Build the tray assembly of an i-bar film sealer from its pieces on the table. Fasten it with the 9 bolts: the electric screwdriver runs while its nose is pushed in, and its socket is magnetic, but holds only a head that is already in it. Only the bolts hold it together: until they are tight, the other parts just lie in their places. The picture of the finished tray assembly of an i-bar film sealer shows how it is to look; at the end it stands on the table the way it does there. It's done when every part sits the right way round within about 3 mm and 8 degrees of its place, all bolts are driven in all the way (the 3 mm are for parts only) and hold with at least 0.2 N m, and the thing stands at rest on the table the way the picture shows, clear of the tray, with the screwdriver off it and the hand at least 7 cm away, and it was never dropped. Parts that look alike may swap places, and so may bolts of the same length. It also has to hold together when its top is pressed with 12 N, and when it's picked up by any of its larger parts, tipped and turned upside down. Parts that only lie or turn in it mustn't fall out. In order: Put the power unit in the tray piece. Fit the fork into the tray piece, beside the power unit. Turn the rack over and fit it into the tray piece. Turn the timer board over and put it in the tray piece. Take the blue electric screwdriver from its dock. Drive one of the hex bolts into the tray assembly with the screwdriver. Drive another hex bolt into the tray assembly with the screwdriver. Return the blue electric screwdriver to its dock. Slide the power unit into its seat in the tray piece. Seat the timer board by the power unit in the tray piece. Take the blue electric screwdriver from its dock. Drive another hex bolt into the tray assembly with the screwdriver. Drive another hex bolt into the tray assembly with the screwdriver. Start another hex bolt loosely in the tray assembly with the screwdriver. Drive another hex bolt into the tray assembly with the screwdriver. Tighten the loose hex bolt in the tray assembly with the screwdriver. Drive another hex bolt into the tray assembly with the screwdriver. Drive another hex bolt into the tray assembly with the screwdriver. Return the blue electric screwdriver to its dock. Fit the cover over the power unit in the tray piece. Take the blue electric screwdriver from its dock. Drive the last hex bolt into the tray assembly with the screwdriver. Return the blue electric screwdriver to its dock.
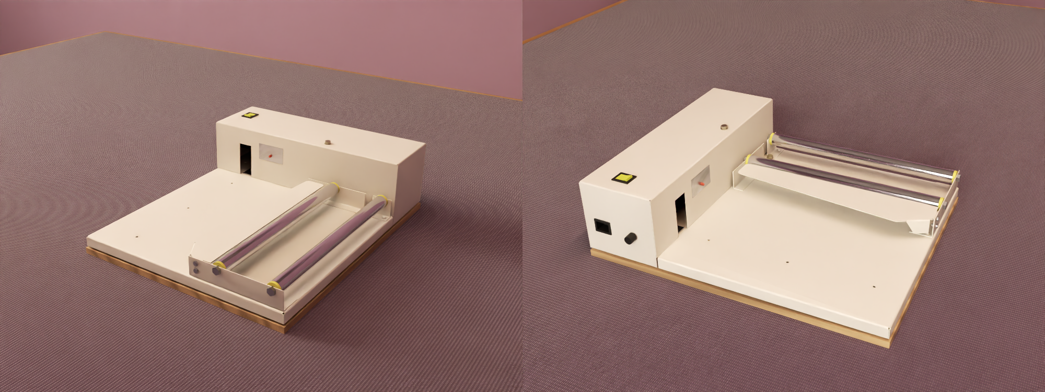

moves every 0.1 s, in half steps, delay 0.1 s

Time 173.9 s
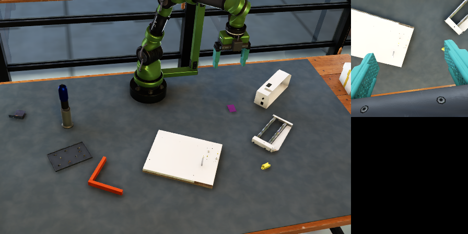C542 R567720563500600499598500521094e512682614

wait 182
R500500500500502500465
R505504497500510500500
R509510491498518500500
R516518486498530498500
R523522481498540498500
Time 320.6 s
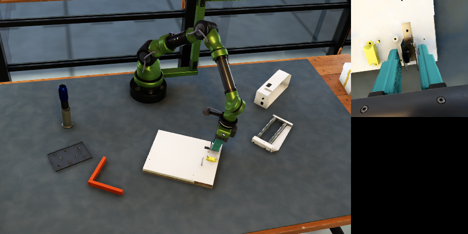C542 R564799538483599503525502597027e547707600

R512452500500496500500
R518450503500492498513
R529452512503484496500
R541456522505474497500
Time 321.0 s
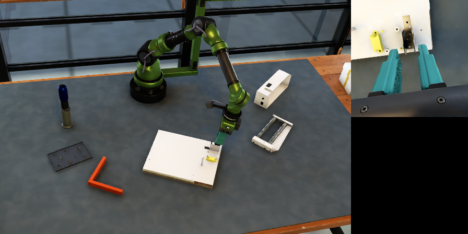C542 R567789538484599502520501598028e544703602

R554464530505464495500
R566472536505456493500
R573480539505450491500
R577490543505448491500
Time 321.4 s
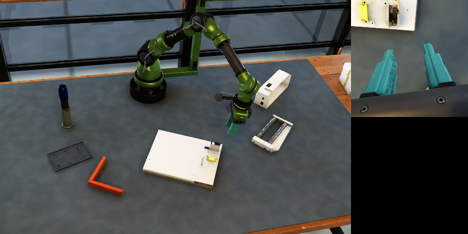C542 R580781545488599501491498600040e544701605

R575502543503446490500e501502496
R575512543503446490500
R573520539501448492500
R574528537501450492500
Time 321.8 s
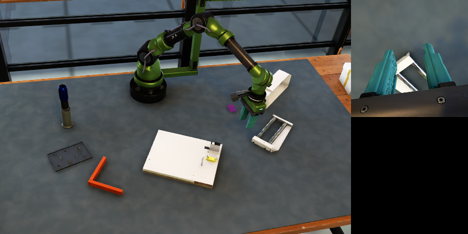C542 R597782555494600501451497587040e546703604

R566532536501454492500
R558532532499460492500
R545528525499470494500
R530520516501480496500
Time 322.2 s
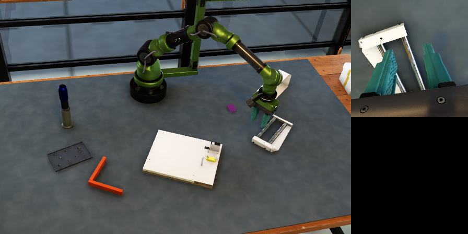C542 R611789562499600499425500567040e550708604

R515510508500488498500
hold
hold
hold
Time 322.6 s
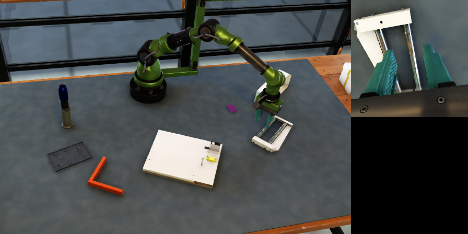C542 R614791564501600499421501561040e551709604

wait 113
R502502500500500500486
R505508507
R510516514
R515526520e507510495
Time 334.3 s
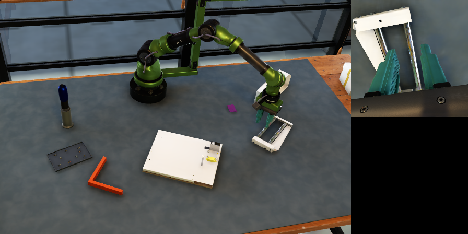C542 R615793565500600500421501561026e552710604

R521534525
R522538527e513520496
R524540528
R518538519
